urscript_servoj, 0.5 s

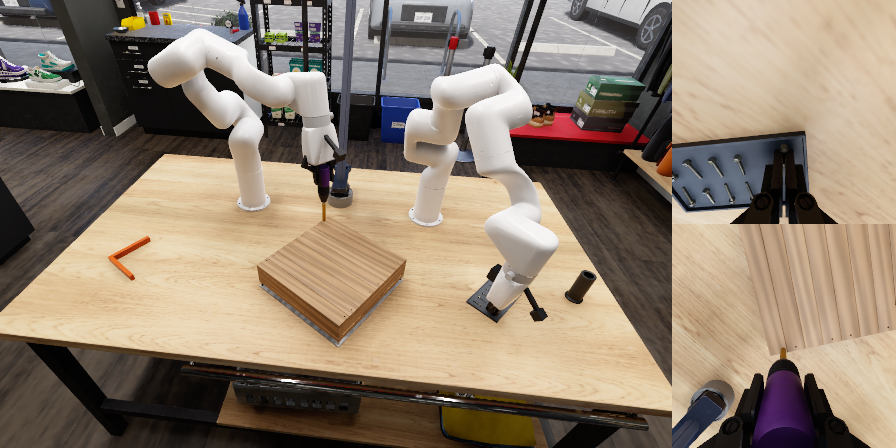R joints 93 -38 -28 143 -25 62 35, 251 -32 264, 15 14 -98, 69 -73 0, 36. L joints 17 24 -37 127 25 41 4, 484 478 30, -7 -6 -100, 66 -75 0, 2. Camera 1147 87 807, -78 -7 -63, -11 99 3
servoj([1.6195, -0.6619, -0.4876, 2.5009, -0.4333, 1.0861, 0.6144]) # right
rq_move(152) # right
servoj([0.2927, 0.4109, -0.6401, 2.2245, 0.4337, 0.7157, 0.0619]) # left
rq_move(250) # left

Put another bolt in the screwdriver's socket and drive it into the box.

servoj([1.6196, -0.6500, -0.4901, 2.5119, -0.4355, 1.0779, 0.6168]) # right
rq_move(255) # right
servoj([0.3394, 0.3804, -0.6441, 2.3181, 0.4357, 0.5559, 0.0826]) # left
rq_move(255) # left
